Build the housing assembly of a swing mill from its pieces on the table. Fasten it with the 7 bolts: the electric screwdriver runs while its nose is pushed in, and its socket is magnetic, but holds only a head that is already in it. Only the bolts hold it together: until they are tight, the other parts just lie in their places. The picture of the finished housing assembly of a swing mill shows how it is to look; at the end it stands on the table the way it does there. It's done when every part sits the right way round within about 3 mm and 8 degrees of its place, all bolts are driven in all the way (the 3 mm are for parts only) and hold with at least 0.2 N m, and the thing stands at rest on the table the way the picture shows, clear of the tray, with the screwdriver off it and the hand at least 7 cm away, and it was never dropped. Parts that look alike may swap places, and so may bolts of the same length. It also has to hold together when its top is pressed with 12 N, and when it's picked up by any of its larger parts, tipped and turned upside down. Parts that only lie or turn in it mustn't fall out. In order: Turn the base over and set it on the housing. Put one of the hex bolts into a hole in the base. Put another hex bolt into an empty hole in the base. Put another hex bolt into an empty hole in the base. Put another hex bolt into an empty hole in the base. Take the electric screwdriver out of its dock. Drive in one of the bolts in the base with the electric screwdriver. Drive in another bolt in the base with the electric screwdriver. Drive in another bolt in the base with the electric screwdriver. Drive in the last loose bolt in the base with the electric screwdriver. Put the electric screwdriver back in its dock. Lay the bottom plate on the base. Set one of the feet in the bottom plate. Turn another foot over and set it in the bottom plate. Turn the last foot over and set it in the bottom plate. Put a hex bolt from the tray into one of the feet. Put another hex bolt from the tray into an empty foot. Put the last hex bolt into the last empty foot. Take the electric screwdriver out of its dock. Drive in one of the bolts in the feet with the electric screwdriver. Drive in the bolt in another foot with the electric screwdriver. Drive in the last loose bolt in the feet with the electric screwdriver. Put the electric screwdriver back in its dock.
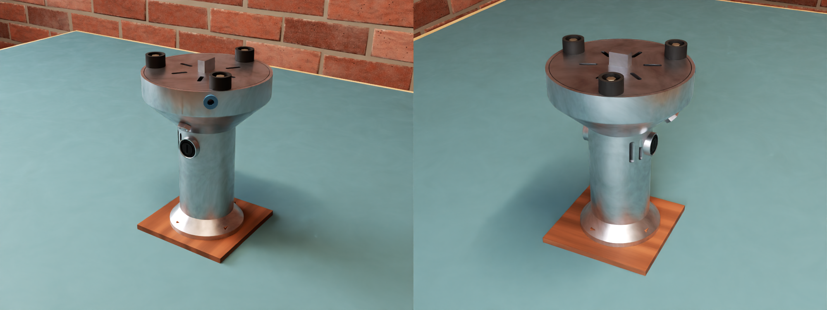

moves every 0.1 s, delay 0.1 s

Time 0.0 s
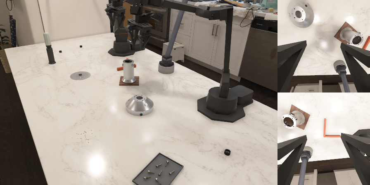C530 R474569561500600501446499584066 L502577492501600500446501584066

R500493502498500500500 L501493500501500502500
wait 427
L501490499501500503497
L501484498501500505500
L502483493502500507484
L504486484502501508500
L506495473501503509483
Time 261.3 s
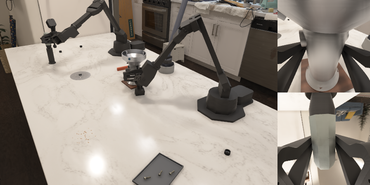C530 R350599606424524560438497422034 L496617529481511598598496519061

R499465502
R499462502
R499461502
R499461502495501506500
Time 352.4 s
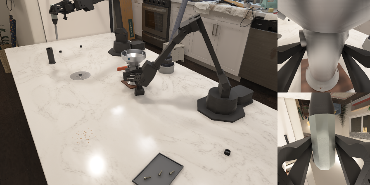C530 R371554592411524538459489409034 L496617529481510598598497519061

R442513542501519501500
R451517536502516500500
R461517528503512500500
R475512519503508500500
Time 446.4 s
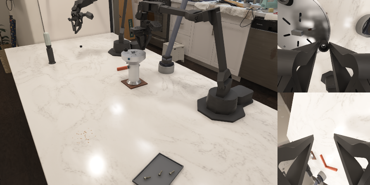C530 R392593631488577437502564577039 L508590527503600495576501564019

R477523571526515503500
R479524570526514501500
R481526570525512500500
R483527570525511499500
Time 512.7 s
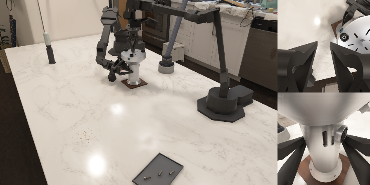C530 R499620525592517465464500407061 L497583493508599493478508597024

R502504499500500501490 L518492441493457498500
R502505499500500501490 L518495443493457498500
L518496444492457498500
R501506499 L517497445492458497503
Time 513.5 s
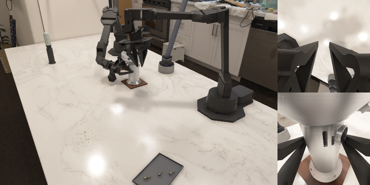C530 R499620525592517465464500407060 L505588460528596492412529538021

L514513448490458492500
L514514448489459492500
L513513449489459492497
L512512448488459493500
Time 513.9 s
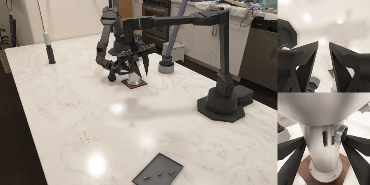C530 R499620525592517465464500407060 L509592446537593496407537497021

L512511448488459493500
L512510447487459493500
L512511448487459493500
L513513447487459493500
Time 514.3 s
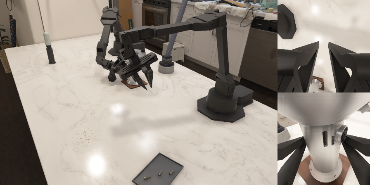C530 R499620525592517465464500407060 L512597431545589503422541453018

L513514447486459493500
L512515446486459492500
L511515446485460492500
L512516445485460492500
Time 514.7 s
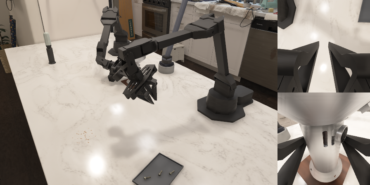C530 R499620525592517465464500407060 L516602415550586512455537419018

L512517444484460492500
L513519443484460492500
L513520444483461492500
L513522444483461492500
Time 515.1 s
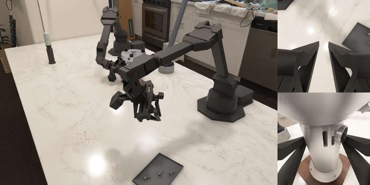C530 R499620525592517465464500407060 L520609397551583521503522403018

L513524445483462492500
L514526444484465494500
L514528446486470495500
L512528451490478498500
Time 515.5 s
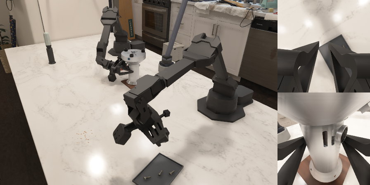C530 R499620525592517465464500407060 L523617383550583526539506408018

L510527460493486500500
L506520472496492501500
L502512483
hold
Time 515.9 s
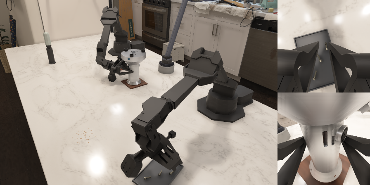C530 R499620525592517465464500407060 L527627370547583529556498417018

hold
hold
hold
hold
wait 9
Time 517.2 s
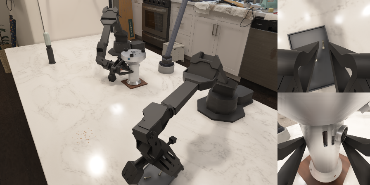C530 R499620525592517465464500407060 L527629368546584530557497418018

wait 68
L499494497498500501497
L499490498498501502500
L498485499497504503497
L498487500496506503500
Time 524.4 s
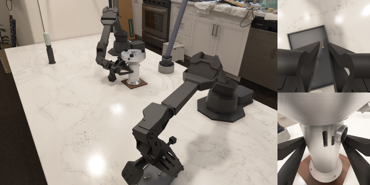C530 R499620524592517465464500407060 L527629368546584530557497418015

L497491500496509503500
L495490499
L495489497496505504500
L497494498497503503500
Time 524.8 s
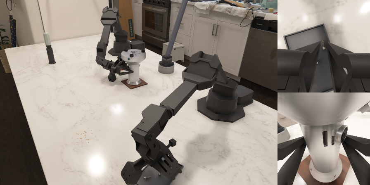C530 R499620524592517465464500407060 L527632369548583527552498414012

L499501500499502501500
L499502500499501500500
L499500500
hold
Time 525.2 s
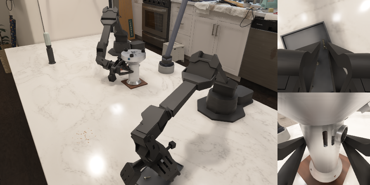C530 R499620524592517465464500407060 L527634369548584526550498413012

hold
hold
hold
hold
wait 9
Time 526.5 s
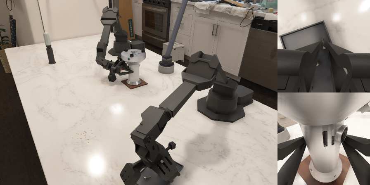C530 R499620524592517465464500407060 L527635369548584526550498413012

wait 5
L499498499
L500498499
L500499499
L500498499
hold
L500497499499500500488
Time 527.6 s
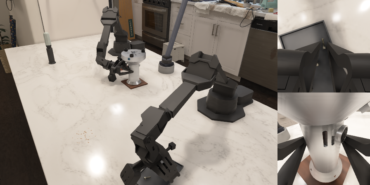C530 R499620524592517465464500407060 L527635369548584526550498413012

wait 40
R501506500
hold
hold
L499490498498500502500
L496478496497500503500
L495467498496500504500
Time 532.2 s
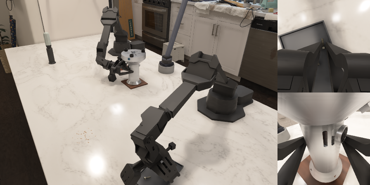C530 R499620524592517465464500407060 L527635369549584525550498413008

L495458503496501504500
L493450512496503506500
L491444525496507507500
L489444539496511509500
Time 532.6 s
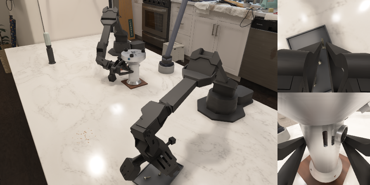C530 R499620524592517465464500407060 L526629372548584525548498412008

L487447549496514511500
L484449556496516514500
L483452560496517515500
L483455563496518516500
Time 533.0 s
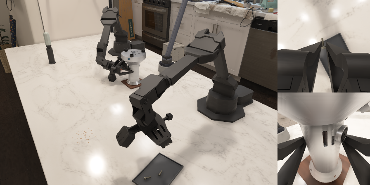C530 R499620524592517465464500407060 L523618388543588517534501406008

L483458564496518517500
L483460565496519518500
L482461565496520519500
L481464566496520520500
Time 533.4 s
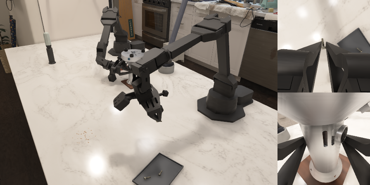C530 R499620524592517465464500407060 L519611405534594509518503402008

L481466567496521521500
L481468568497521522500
L482469569498521523500
L483470570499521523500
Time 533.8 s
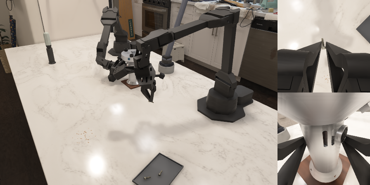C530 R499620524592517465464500407060 L512603428515599501492502400008

L484470571499522523500
L484471571500522523500
L484471571501522523500
L483471571502521522500
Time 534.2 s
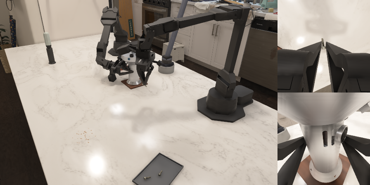C530 R499620524592517465464500407060 L507598449494600500470498405008

L482471571503521522500
L482472572504521521500
L482473572505520521500
L482475572506520519500
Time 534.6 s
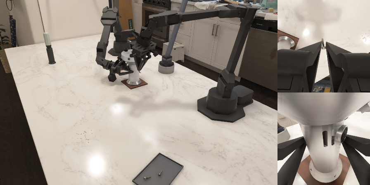C530 R499620524592517465464500407060 L502593468477597506453495412008

L480479573507519518500
L479479573508518517500
L478478574508517517500
L479480575508516516500
